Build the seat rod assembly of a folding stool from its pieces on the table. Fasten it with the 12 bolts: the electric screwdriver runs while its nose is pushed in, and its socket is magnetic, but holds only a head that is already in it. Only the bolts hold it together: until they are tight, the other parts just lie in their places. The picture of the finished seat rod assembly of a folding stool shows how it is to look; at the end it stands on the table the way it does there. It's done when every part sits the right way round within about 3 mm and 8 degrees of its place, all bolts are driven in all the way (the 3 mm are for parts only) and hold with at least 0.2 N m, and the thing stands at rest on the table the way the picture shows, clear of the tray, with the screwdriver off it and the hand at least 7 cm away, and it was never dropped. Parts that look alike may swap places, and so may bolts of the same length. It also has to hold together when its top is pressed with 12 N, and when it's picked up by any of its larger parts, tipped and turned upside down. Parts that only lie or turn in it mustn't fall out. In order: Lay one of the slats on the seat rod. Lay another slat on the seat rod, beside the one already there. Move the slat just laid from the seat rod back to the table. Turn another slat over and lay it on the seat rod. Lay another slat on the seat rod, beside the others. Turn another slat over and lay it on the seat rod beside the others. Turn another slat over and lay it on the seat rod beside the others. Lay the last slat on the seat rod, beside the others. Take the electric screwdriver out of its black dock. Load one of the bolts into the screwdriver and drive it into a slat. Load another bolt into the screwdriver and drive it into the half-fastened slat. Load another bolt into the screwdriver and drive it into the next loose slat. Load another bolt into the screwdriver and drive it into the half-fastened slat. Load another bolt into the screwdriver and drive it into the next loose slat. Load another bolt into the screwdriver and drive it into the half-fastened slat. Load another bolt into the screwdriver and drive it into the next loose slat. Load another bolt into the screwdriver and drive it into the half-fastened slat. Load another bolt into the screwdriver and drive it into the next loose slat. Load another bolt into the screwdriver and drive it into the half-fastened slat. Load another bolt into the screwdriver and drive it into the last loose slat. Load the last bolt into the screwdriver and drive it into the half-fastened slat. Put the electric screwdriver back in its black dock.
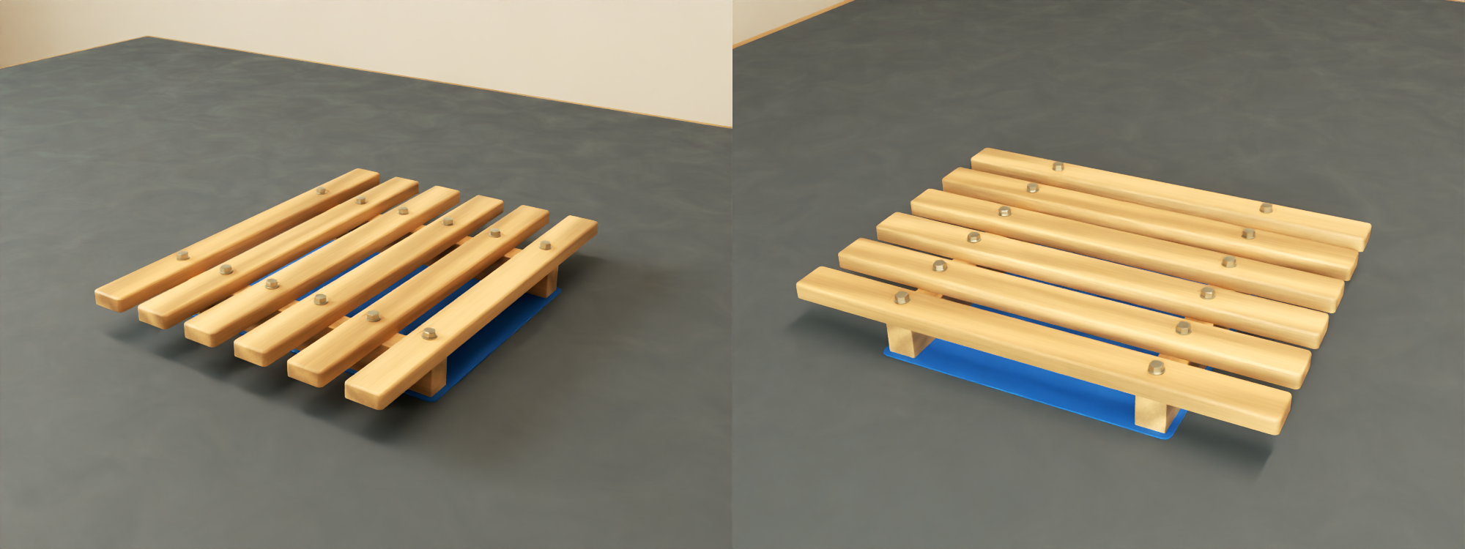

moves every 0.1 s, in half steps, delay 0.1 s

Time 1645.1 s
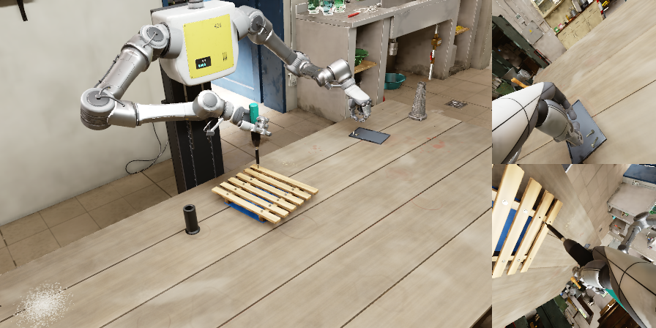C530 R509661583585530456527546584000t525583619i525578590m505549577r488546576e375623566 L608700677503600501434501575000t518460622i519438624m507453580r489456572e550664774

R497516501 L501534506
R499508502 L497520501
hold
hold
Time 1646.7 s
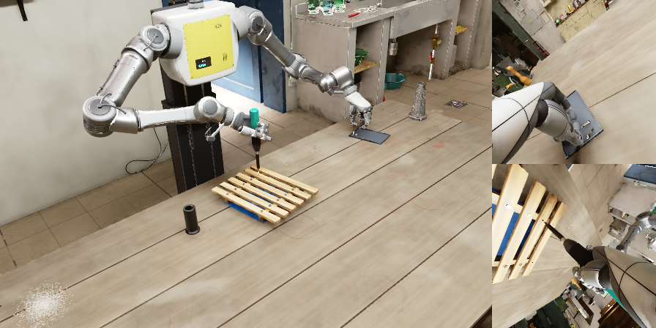C530 R509666583585530456527546584000t525583619i525578590m505549577r488546576e374630569 L609708679499600501431498572000t518460622i519438624m507453580r489456572e548666773

Re499570535
Re502578542
Re509584549
R499496502e512578551
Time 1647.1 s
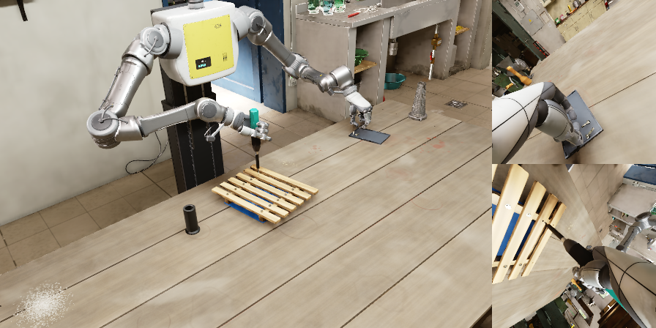C530 R509665583585530457526546585000t525583619i525578590m505549577r488546576e373645576 L609708679499600501431498572000t518460622i519438624m507453580r489456572e548666773

hold
hold
hold
hold
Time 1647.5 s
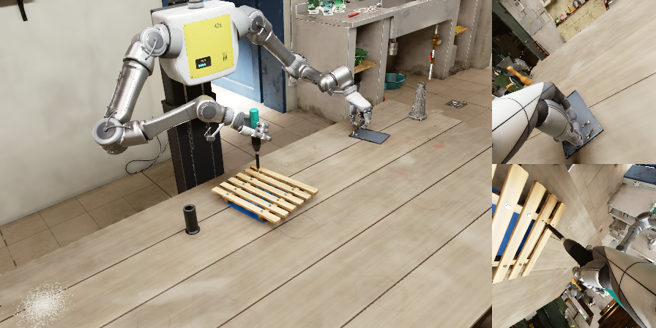C530 R509665583585530457527546585000t525583619i525578590m505549577r488546576e374655583 L609708679499600501431498572000t518460622i519438624m507453580r489456572e548666773

hold
hold
hold
hold
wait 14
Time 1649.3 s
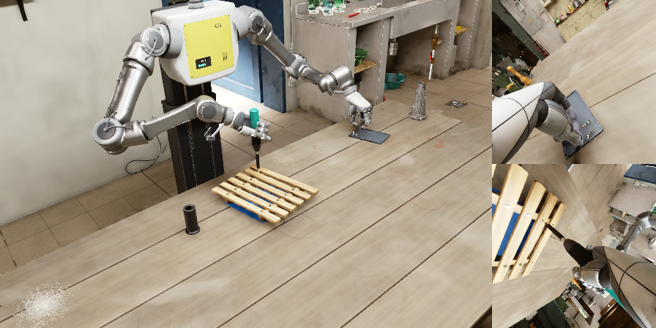C530 R509665583585530456527546584000t525583619i525578590m505549577r488546576e374655583 L609708679499600501431498572000t518460622i519438624m507453580r489456572e548666773

hold
hold
hold
hold
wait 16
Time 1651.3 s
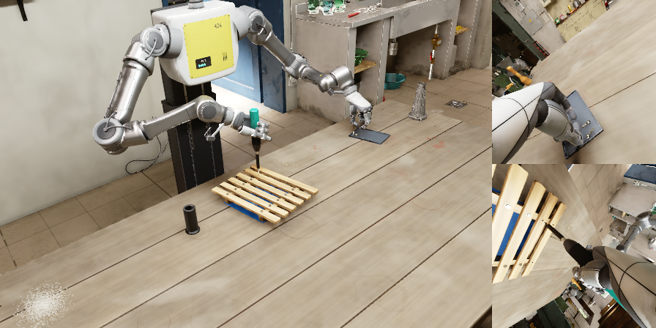C530 R509665583585530456527546584000t525583619i525578590m505549577r488546576e374655583 L609708679499600501431498572000t518460622i519438624m507453580r489456572e548666773

hold
hold
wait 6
R499500502
R499504502
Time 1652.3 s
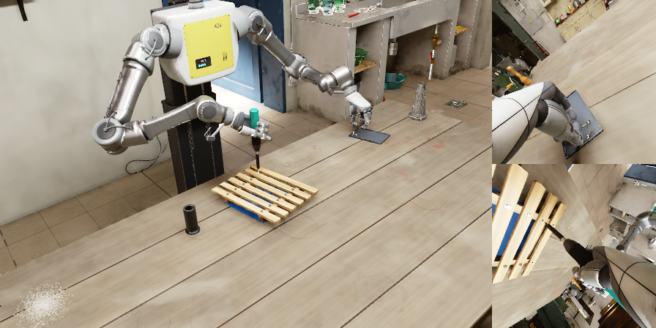C530 R509665583585530456527546584000t525583619i525578590m505549577r488546576e374655583 L609708679499600501431498572000t518460622i519438624m507453580r489456572e548666773

R499506502e504508505
R497504501
R497502501
R497502501
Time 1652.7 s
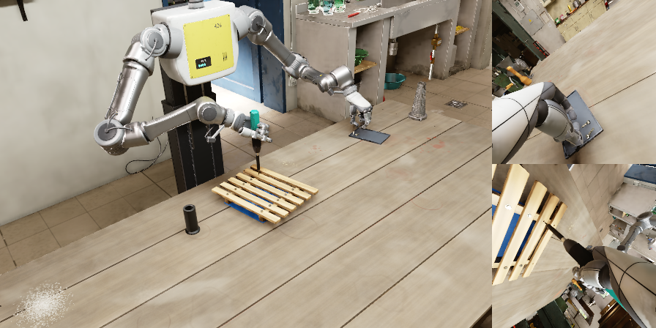C530 R509667583585530456527546584000t525583619i525578590m505549577r488546576e374656584 L609708679499600501431498572000t518460622i519438624m507453580r489456572e548666773

R497502501
R497500501
R497500501
R496500502
